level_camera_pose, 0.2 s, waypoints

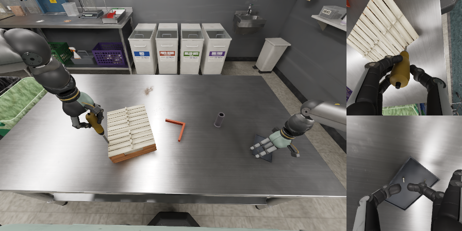R 517 670 344, 0 100 0, -98 0 -21, 11, tips 0 -15 129, 23 102 130, 0 13 131, -23 101 131. L -333 432 349, -2 99 10, -45 8 -89, 30, tips 0 19 144, 23 -12 144, 0 -29 146, -23 -14 145. Base. Camera 698, 0 75 66, 100 0 0
R629667336500600500402500479011t500500500i500500500m500500500r500500500 L417608337498599510455508411030t500500500i500500500m500500500r500500500 B500500500

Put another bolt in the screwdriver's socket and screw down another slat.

Ri500501499r500502498 L416608337498600510455508411015t500474488i500506498m500533487r500504499
